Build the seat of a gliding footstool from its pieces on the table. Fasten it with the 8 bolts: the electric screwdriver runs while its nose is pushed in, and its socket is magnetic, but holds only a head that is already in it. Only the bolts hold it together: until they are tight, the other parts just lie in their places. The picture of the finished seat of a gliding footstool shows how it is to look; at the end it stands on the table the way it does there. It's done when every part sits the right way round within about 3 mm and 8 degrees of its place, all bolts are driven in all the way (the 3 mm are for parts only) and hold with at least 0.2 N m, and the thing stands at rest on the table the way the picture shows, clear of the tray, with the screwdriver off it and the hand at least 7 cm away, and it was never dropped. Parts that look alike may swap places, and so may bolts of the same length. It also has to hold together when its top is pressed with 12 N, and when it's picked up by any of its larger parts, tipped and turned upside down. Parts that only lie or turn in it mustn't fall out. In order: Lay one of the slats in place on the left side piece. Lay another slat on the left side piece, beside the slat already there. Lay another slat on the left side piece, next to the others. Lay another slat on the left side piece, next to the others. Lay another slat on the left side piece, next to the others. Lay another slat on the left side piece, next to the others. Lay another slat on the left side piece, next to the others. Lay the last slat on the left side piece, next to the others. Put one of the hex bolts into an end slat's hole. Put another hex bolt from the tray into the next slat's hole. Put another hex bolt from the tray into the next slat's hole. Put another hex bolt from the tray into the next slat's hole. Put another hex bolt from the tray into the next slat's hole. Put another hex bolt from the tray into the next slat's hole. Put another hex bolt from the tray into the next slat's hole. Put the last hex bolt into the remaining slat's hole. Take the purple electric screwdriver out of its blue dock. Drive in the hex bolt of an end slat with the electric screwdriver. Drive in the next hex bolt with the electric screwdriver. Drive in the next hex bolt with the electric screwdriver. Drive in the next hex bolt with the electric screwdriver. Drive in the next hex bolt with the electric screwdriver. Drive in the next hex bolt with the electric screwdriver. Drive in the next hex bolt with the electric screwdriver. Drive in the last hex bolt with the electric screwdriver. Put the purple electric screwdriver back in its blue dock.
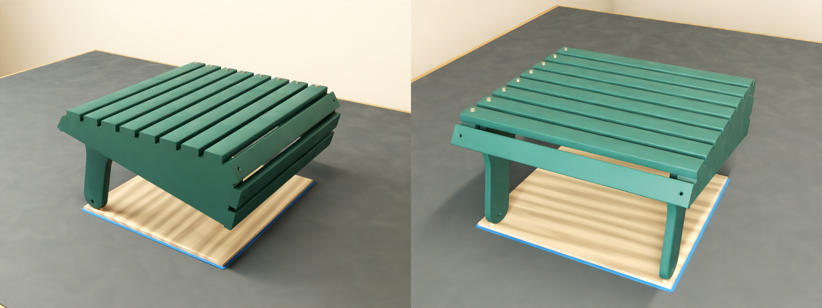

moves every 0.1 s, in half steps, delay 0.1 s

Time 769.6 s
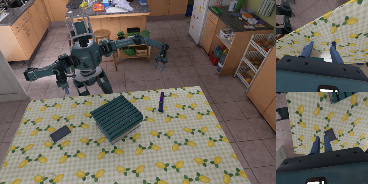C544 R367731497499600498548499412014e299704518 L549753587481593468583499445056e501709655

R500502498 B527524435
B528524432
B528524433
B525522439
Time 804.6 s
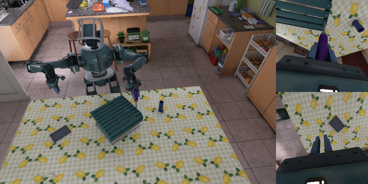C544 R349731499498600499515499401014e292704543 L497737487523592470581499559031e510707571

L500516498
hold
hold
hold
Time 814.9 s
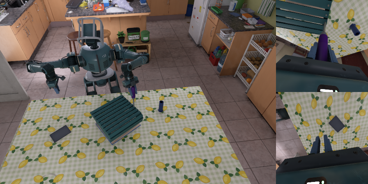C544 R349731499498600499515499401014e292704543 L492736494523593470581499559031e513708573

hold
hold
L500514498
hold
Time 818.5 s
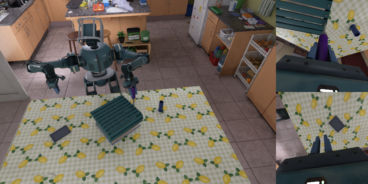C544 R349731499498600499515499401014e292704543 L492737494523593470580499560031e513709573

L500516500502500500500
hold
hold
L502516499
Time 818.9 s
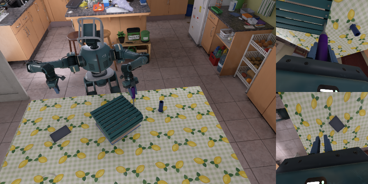C544 R349731499498600499515499401014e292704543 L492737494523592469581499559031e513709573

hold
hold
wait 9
Le501520494
hold
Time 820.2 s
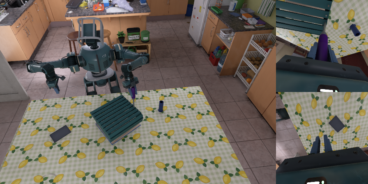C544 R349731499498600499515499401014e292704543 L492737494523592470581499559031e513709573

L500512498
L500500498
L500486500
L494478507
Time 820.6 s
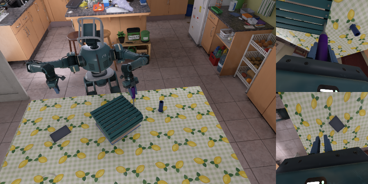C544 R349731499498600499515499401014e292704543 L492736494523593470581499559031e513710572

L488472516
L481480522
L482496523
L489502514
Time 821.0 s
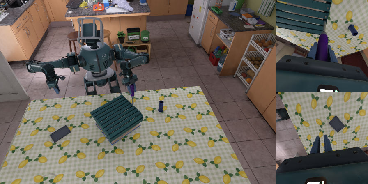C544 R349731499498600499515499401014e292704543 L490732497523593470581499559031e513708573

L497500505
hold
hold
hold
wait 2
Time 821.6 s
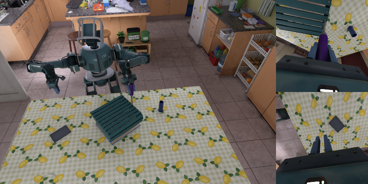C544 R349731499498600499515499401014e292704543 L489733498523593471581499559031e514708574

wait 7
L498498501
L495500505
L492500506
L492502508
L492502508
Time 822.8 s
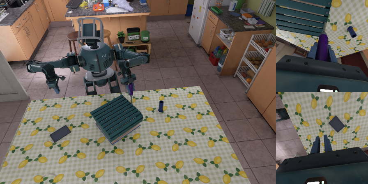C544 R349731499498600499515499401014e292704543 L488733499523593470581499559031e514708574

L495504505
L498506501
L500506502
L500498500
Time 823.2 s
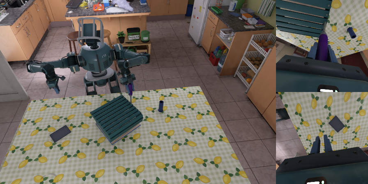C544 R349731499498600499515499401014e292704543 L487734500523593470581499559031e514709574

hold
hold
hold
hold
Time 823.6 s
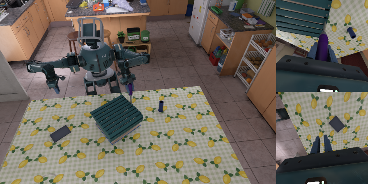C544 R349731499498600499515499401014e292704543 L487734500523593471581499559031e514709574

hold
hold
hold
L500500502
L501506502
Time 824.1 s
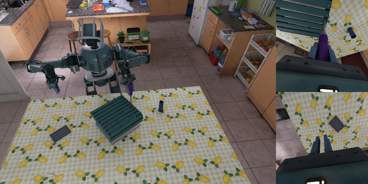C544 R349731499498600499515499401014e292704543 L487734500523593471581499559031e514709574

L502510500
L500514500
hold
L500510498
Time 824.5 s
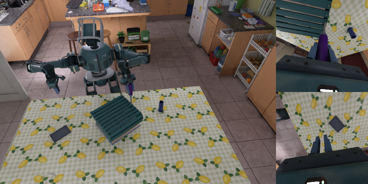C544 R349731499498600499515499401014e292704543 L487735501523593470581499559031e515709574

L500512498
hold
L500510500
L500512498
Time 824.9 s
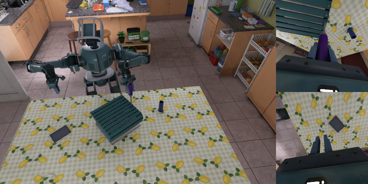C544 R349731499498600499515499401014e292704543 L487735500523593470581499559031e515710574

hold
L500512498
hold
L500514498
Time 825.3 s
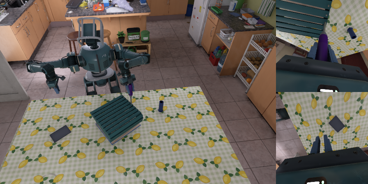C544 R349731499498600499515499401014e292704543 L487736500523593470581499559031e515710574

hold
hold
hold
L500514498
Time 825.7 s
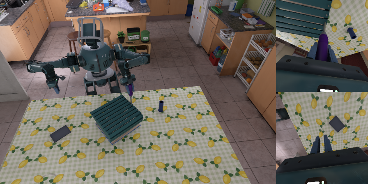C544 R349731499498600499515499401014e292704543 L487736500523593470581499559031e515710574

hold
hold
hold
hold
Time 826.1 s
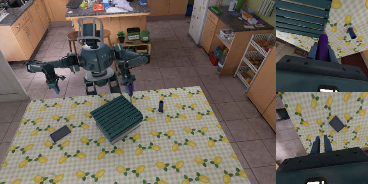C544 R349731499498600499515499401014e292704543 L487736500523593470581499559031e515710574

L500514498
hold
hold
hold
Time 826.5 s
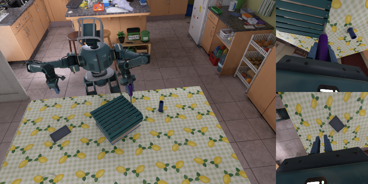C544 R349731499498600499515499401014e292704543 L487736500523593470581499559031e515710574

hold
hold
hold
hold
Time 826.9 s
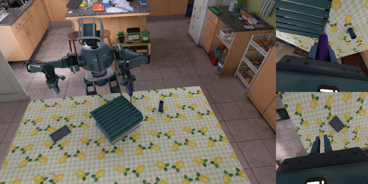C544 R349731499498600499515499401014e292704543 L487736500523593470581499559031e515710574

hold
L500514498
hold
hold
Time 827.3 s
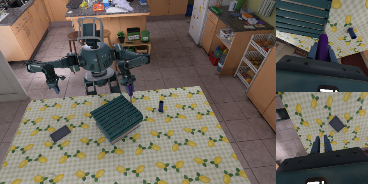C544 R349731499498600499515499401014e292704543 L487736500523593470581499559031e515710574

hold
L500514498
hold
hold
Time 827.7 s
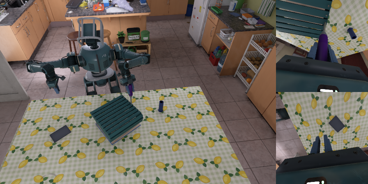C544 R349731499498600499515499401014e292704543 L487736500523593470581499559031e515710574

L500514498
hold
L500516498
hold
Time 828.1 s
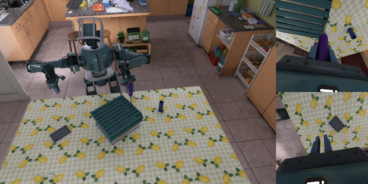C544 R349731499498600499515499401014e292704543 L487737500523593470581499559031e515710574

hold
L500514498
hold
hold
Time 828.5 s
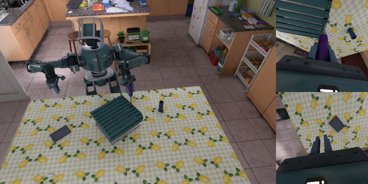C544 R349731499498600499515499401014e292704543 L487737500523593470581499559031e515710574

L500514498
hold
L500516498
hold
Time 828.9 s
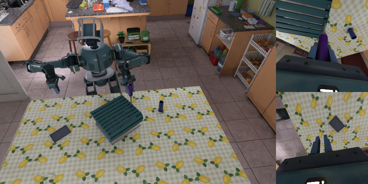C544 R349731499498600499515499401014e292704543 L487737500523593470581499559031e515710574

hold
L500514498
hold
hold
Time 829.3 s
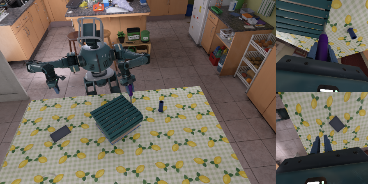C544 R349731499498600499515499401014e292704543 L487737500523593470581499559031e515710574

L500514498
hold
L500516498
hold
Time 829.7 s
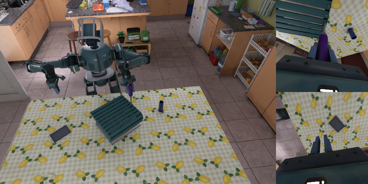C544 R349731499498600499515499401014e292704543 L487737500523593470581499559031e515711574

hold
hold
hold
hold
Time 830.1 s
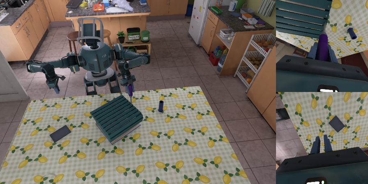C544 R349731499498600499515499401014e292704543 L487737500523593470581499559031e515711574

hold
hold
hold
hold
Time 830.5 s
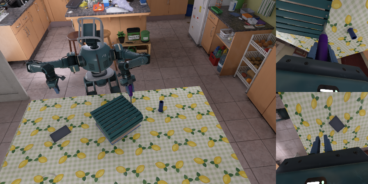C544 R349731499498600499515499401014e292704543 L487737500523593470581499559031e515711574

L500516498
hold
hold
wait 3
Le501516496
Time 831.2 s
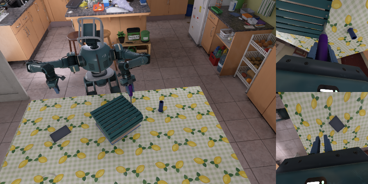C544 R349731499498600499515499401014e292704543 L487737500523593470581499559031e515711575

hold
L500512498
L500500498
L498486500
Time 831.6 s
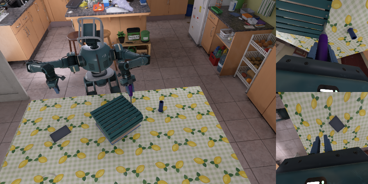C544 R349731499498600499515499401014e292704543 L487737500523593470581499559031e515712574

L492480506
L486476517e500476508
L480484524e503472513
L482496523
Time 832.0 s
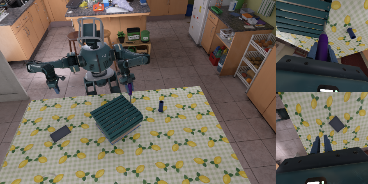C544 R349731499498600499515499401014e292704543 L486734502523593470581499559031e515709574

L491500512
hold
hold
hold
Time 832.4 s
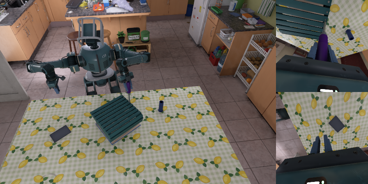C544 R349731499498600499515499401014e292704543 L483733505523593471581499559031e515707576

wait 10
L498498501
L497500505
L494500509
L496502509
L496502507
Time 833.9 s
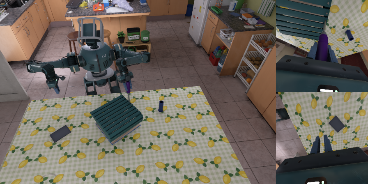C544 R349731499498600499515499401014e292704543 L483734506523593470581499559031e515707576

L497504505
L497506503
L500498500
hold
